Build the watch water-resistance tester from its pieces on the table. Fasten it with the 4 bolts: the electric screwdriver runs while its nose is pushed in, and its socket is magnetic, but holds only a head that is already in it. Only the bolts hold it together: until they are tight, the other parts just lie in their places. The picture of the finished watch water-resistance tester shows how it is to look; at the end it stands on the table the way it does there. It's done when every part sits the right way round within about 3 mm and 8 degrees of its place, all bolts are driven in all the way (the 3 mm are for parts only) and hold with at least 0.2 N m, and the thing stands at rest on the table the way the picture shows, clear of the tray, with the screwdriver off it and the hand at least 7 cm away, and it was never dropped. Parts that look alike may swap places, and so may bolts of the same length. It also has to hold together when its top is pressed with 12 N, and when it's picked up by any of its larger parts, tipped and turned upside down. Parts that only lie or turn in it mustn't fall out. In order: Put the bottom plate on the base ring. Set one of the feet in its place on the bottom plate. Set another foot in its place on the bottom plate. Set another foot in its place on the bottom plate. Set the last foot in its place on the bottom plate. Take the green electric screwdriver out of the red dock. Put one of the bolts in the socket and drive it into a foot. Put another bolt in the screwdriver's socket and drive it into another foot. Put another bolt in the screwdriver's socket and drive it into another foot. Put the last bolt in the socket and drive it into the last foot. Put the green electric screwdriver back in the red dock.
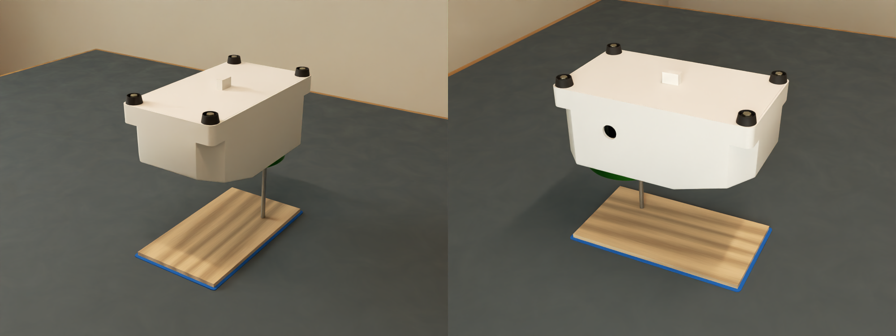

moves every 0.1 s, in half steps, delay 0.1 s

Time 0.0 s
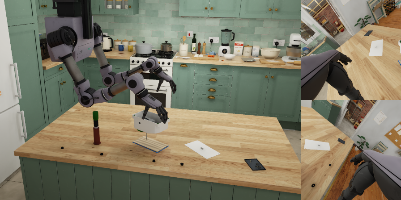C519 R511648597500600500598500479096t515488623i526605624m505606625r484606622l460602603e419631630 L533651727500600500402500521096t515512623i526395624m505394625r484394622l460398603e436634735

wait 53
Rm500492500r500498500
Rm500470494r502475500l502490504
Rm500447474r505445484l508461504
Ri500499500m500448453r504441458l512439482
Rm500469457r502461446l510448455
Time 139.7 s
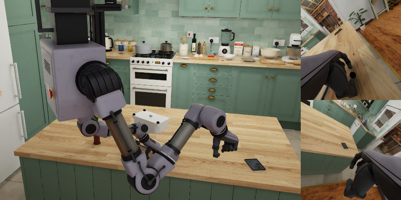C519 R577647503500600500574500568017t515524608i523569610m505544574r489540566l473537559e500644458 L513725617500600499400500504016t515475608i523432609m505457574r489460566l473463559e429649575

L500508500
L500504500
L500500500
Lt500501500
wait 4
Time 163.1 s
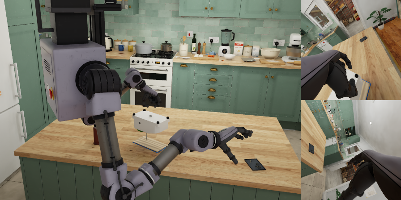C519 R592634494579561502539448576096t515488623i526604625m505606625r484606622l461601604e480646441 L508648636500600500402500478016t515475609i523432610m505457574r489460566l473463559e426644597

R473472478464482434500
R455478495462474436500
R439488513460466440500
R420498525457458442500
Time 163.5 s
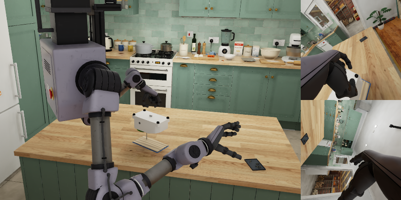C519 R585627491598520505503460591096t515488623i526604625m505606625r484606622l461601604e471642428 L507648636500600500402500478016t515475609i523432610m505457574r489460566l473463559e426644597

R405514534459450448500
R387530538461444454500
R372546538461436460500
R358558530463432466500
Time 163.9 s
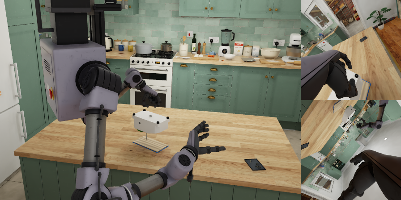C519 R563629500592490539460494592096t515488623i526604625m505606625r484606622l461601604e464634415 L508648636500600500402500478016t515475609i523432610m505457574r489460566l473463559e426644597

R354566518466430473500
R348572505470430481500
R349572489470432488500
R353568476474434493500
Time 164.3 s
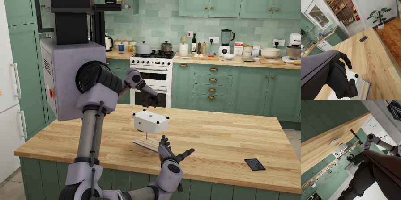C519 R531643505560490579424523560096t515488623i526604625m505606625r484606622l461601604e460625405 L507648636500600500402500478016t515475609i523432610m505457574r489460566l473463559e426644597

R359564463478436497500
R370556455478440502500
R384546449481446505500
R402536447484454505500
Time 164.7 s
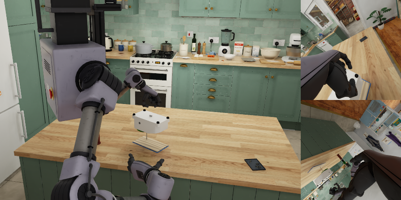C519 R500656497520504598407531518096t515488623i526604625m505606625r484606622l461601604e458617398 L507648636500600500403500478016t515475609i523432610m505457574r489460566l473463559e426644597

R416528449487460506500
R430522453488466507500
R449516464492474506500
R465510474494482505500
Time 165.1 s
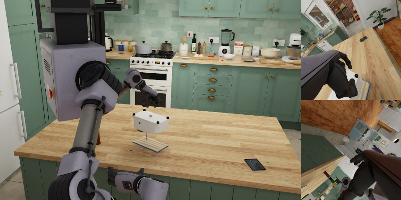C519 R481662486491513599404527488096t515488623i526604625m505606625r484606622l461601604e458611394 L508648636500600500403500478016t515475609i523432610m505457574r489460566l473463559e426644597

R480506485497490502500
R492502493498496501500
hold
R501500502
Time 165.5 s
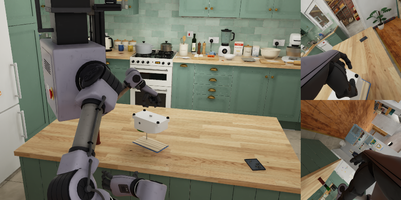C519 R478663484487514598405525483096t515488623i526604625m505606625r484606622l461601604e458610394 L508648636500600500403500478016t515475609i523432610m505457574r489460566l473463559e426644597

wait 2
B500501499
B499504496
B498509491
B496514485
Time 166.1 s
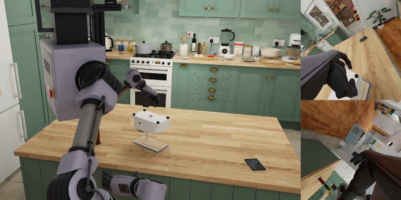C519 R478663485487514598405525484096t515488623i526604625m505606625r484606622l461601604e456610395 L508648636500600500402500479016t515475609i523432610m505457574r489460566l473463559e426644598

B495520480
B494525475
B493530470
B491535465
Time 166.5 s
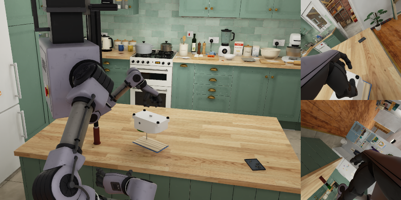C519 R471663488493514599404525489096t515488623i526604625m505606625r484606622l461601604e446610399 L509648637500600500401500484016t515475609i523432610m505457574r489460566l473463559e426644604

B490540460
B490544456
B490548452
B489552448
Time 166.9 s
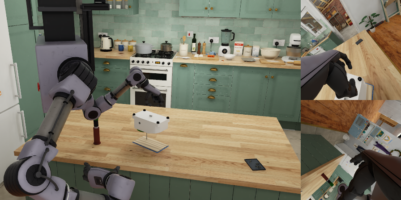C519 R457663497504514599403525500096t515488623i526604625m505606625r484606622l461601604e422610411 L512648640500600500400500495016t515475609i523432610m505457574r489460566l473463559e426644617

B488556443
B487559440
B486563437
B486566434
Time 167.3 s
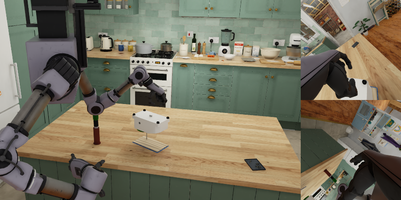C519 R438663513522514597405525518096t515488623i526604625m505606625r484606622l461601604e383610439 L518648645500600500401500513016t515475609i523432610m505457574r489460566l473463559e429644640

B486569431
B486571428
B486571428
B485572427
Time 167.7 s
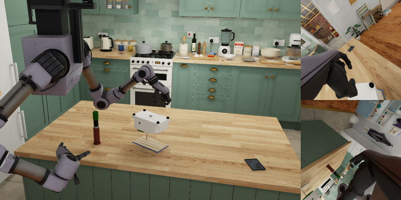C519 R422663533539514591410525535096t515488623i526604625m505606625r484606622l461601604e359610465 L525648648500600500405500531016t515475609i523432610m505457574r489460566l473463559e435644656

B485576424
B485576424
B485577423
B485575425
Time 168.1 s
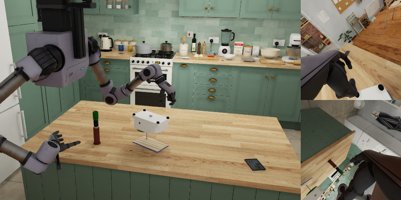C519 R408663560558514580419525553096t515488623i526604625m505606625r484606622l461601604e331610508 L533648650500600500414500551016t515475609i523432610m505457574r489460566l473463559e448644677

B485575425
B485574425
B485572427
B486571429
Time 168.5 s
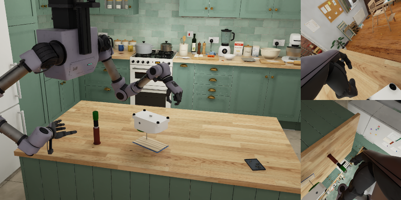C519 R400663590574514566433525570096t515488623i526604625m505606625r484606622l461601604e314610556 L542648650500600500427500569016t515475609i523432610m505457574r489460566l473463559e465644696

B486569431
B486568431
B486565435
B487561439
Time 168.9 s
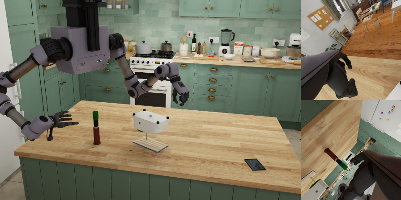C519 R399663619586514549449525582096t515488623i526604625m505606625r484606622l461601604e307610603 L550648649500600500443500582016t515475609i523432610m505457574r489460566l473463559e484644709

B488557442
B488555445
B488552448
B489547452
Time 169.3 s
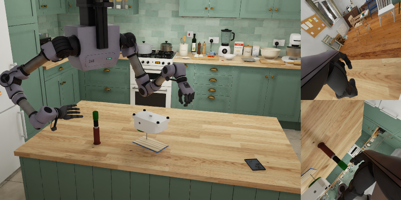C519 R403663643593514533464525590096t515488623i526604625m505606625r484606622l461601604e310610643 L557648646500600500458500591016t515475609i523432610m505457574r489460566l473463559e502644717

B490543456
B491538461
B492534465
B493529471
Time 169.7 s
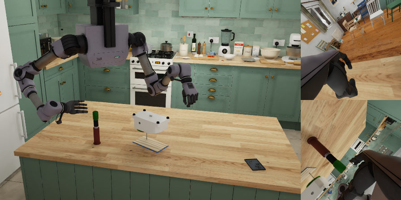C519 R409663662597514520477525594096t515488623i526604625m505606625r484606622l461601604e317610678 L561648643500600500471500596016t515475609i523432610m505457574r489460566l473463559e519644722

B494524476
B495519481
B497514486
B498508492
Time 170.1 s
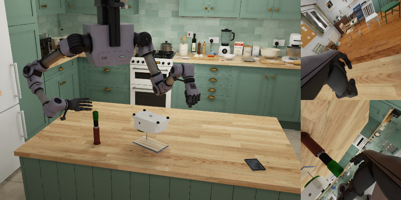C519 R412663670598514514483525595096t515488623i526604625m505606625r484606622l461601604e321610689 L563648642500600500477500597016t515475609i523432610m505457574r489460566l473463559e524644723

hold
hold
hold
hold
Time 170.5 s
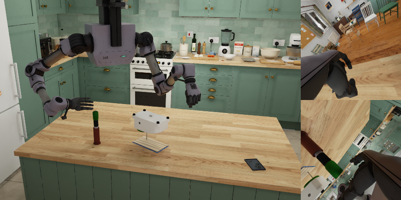C519 R413663672598514512484525595096t515488623i526604625m505606625r484606622l461601604e322610692 L564648641500600500479500598016t515475609i523432610m505457574r489460566l473463559e526644723

hold
hold
hold
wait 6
R493486495
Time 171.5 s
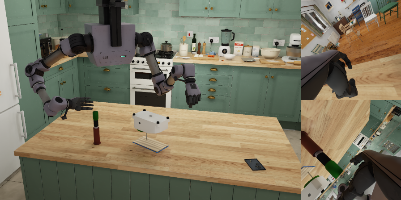C519 R413663672598514512484525595096t515488623i526604625m505606625r484606622l461601604e322610692 L564648641500600500479500598016t515475609i523432610m505457574r489460566l473463559e526644723

R487470490497500500500
R484454482496500501500
R485448481496500501500
R485472478494500502500
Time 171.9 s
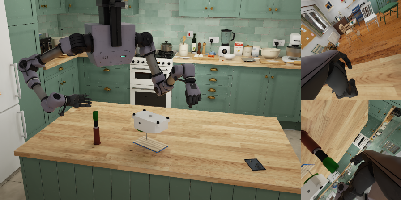C519 R410655669598515512484527595096t515488623i526604625m505606625r484606622l461601604e314595678 L564648641500600500479500598016t515475609i523432610m505457574r489460566l473463559e526644723

R475528474491500502500
R468578479490502500500
R477600493
R493604501
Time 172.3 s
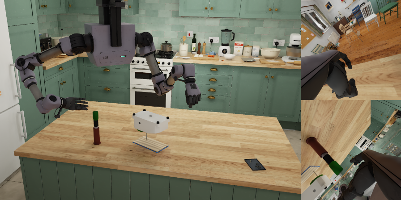C519 R405664665598516511484532593096t515488623i526604625m505606625r484606622l461601604e315597679 L564648641500600500479500598016t515475609i523432610m505457574r489460566l473463559e526644723

R517602509507498499500
R532592515513498500500
R535576516513496500500
R524560511
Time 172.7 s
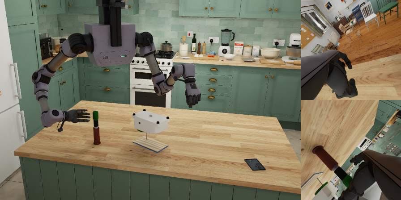C519 R408684667598514512484527595096t515488623i526604625m505606625r484606622l461601604e331622694 L564648641500600500479500598016t515475609i523432610m505457574r489460566l473463559e526644723

R511548504503498500500
R502534503
R500518500
hold
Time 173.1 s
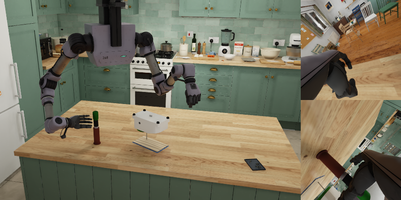C519 R410693668598514514483525595096t515488623i526604625m505606625r484606622l461601604e341631695 L564648641500600500479500598016t515475609i523432610m505457574r489460566l473463559e526644723

R500500500
hold
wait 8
R506500501
R518498501
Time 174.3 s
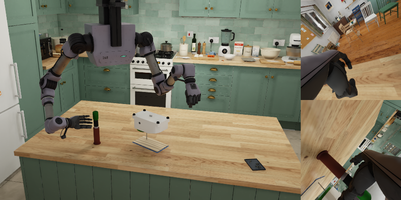C519 R410693668598514514483525595096t515488623i526604625m505606625r484606622l461601604e341631695 L564648641500600500479500598016t515475609i523432610m505457574r489460566l473463559e526644723

R534496501
R545496505
R551496506
R549498507
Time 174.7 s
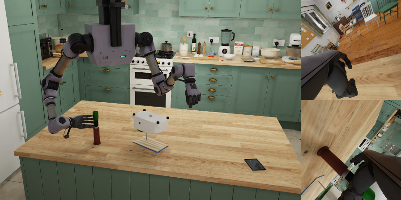C519 R417692668598514514483525595096t515488623i526604625m505606625r484606622l461601604e345633697 L564648641500600500479500598016t515475609i523432610m505457574r489460566l473463559e526644723

R546498507
R546498507
R543498507
R532500505
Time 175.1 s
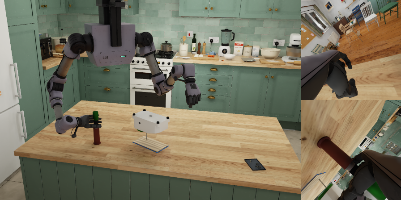C519 R427692670598514514483525595096t515488623i526604625m505606625r484606622l461601604e351637699 L564648641500600500479500598016t515475609i523432610m505457574r489460566l473463559e526644723

R524502504
R520502502
R516500500
hold
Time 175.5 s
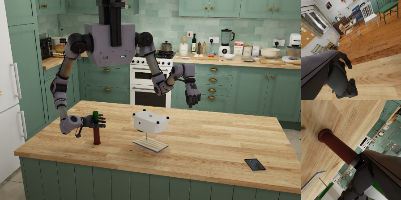C519 R433692671598514514483525595096t515488623i526604625m505606625r484606622l461601604e357640701 L564648641500600500479500598016t515475609i523432610m505457574r489460566l473463559e526644723

R501500502
hold
hold
hold
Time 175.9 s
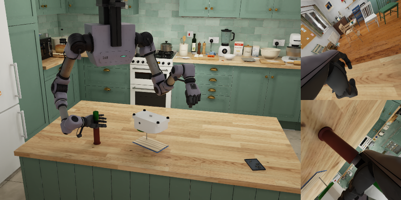C519 R434692671598514514483525595096t515488623i526604625m505606625r484606622l461601604e357640701 L564648641500600500479500598016t515475609i523432610m505457574r489460566l473463559e526644723

Rt502506502m500497500
Rt508529505i500504498m500478498r501485502l501498501
Rt515565494i501506498m500441475r504454493l506472506
Rt514577476i501508496m500440452r505432458l512442490
Rt510557473i501505497m500461444r503449440l512439459
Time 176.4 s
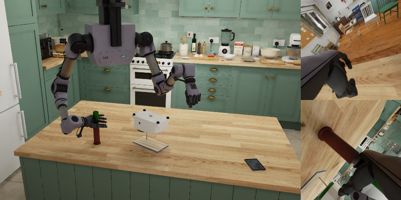C519 R434692671598514514483525595061t523516628i526605625m505579621r486588623l462594607e357640701 L564648641500600500479500598016t515475609i523432610m505457574r489460566l473463559e526644723

Rt504529479i500503498r501478450l506466445
Rt501509490i500503498m500499487l501492464
Rt500506492i500504498m500500493r500501490l499503481
Rt500506492m500501493r500502489l499505481
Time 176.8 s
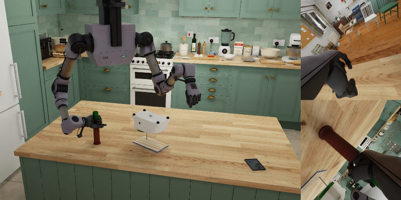C519 R434692671598514514483526595000t533573601i526606624m505539573r489535570l474533572e357640701 L564647641500600500479500598016t515475609i523432610m505457574r489460566l473463559e526644723

Rt500504496i501504497m500501491r500502488l498506479
Ri501505496m500501491r499503487l498506481
Rm500502490r499504487l498509480
Ri500504497m500502489r499505486l498509480
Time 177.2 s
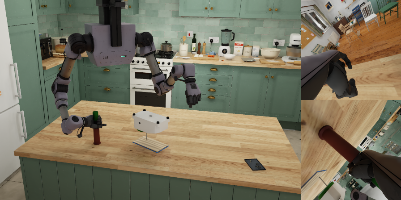C519 R434692671598514514483526595000t533578594i526609623m505538572r489534569l474532571e357640701 L564648641500600500479500598016t515475609i523432610m505457574r489460566l473463559e526644723

Ri500501499m500503488r499506485l498509479
Rr499506484
Rm500504488r499507484l498508478
Ri500499501m500505487r499507483
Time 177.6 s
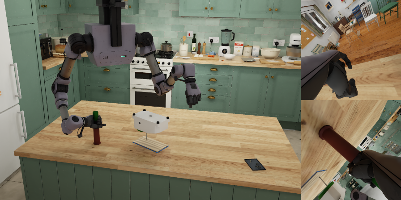C519 R434692671598513514483526595000t533578594i527611621m505538571r489534568l474531570e357640701 L564647641500600500479500598016t515475609i523432610m505457574r489460566l473463559e526644723

Rl498509478
Rm500505486r499507483l498507478
Rr499507483l498507477
Rm500505486r499507482
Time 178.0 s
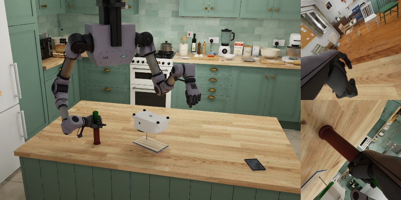C519 R435692671598513514483526595000t533578594i526610621m505537570r489533568l475531570e357640701 L564647641500600500479500598016t515475609i523432610m505457574r489460566l473463559e526644723

Rl498508476
Rr499507482
Rr499507482l498508476
Rr499507481
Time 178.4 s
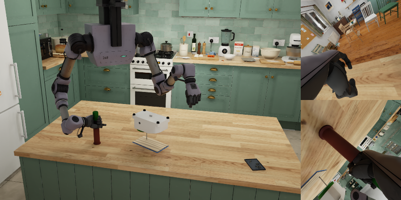C519 R435692671598513514483526595000t533578594i526610622m505537569r489532567l475529568e357640701 L564647641500600500479500598016t515475609i523432610m505457574r489460566l473463559e526644723

hold
Rl498509476
hold
hold
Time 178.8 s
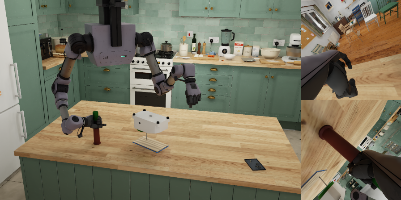C519 R435692671598513514483526595000t533578594i526610622m505536569r489532566l475528568e357640701 L564648641500600500479500598016t515475609i523432610m505457574r489460566l473463559e526644723

Rm500506487
hold
hold
Rr499508481
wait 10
Rm500507488
hold
hold
hold
hold
hold
hold
R493490501
R493472501
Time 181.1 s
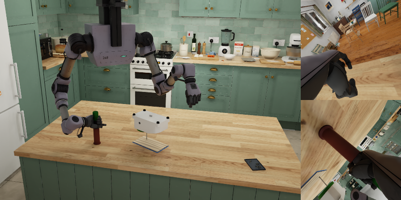C519 R435692671598513514483526595000t533578594i526610622m505536569r490531566l475528568e357640701 L564648641500600500479500598016t515475609i523432610m505457574r489460566l473463559e526644723

R494446499
R497420500
R500406497
R502400496
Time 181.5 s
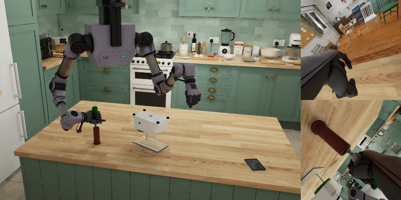C519 R434679671598514514483526595000t533578594i526610622m505536568r490531566l475528568e350636702 L564648641500600500479500598016t515475609i523432610m505457574r489460566l473463559e526644723

R510404487
R522416473m500507489
R537434453499502498500
R550452435
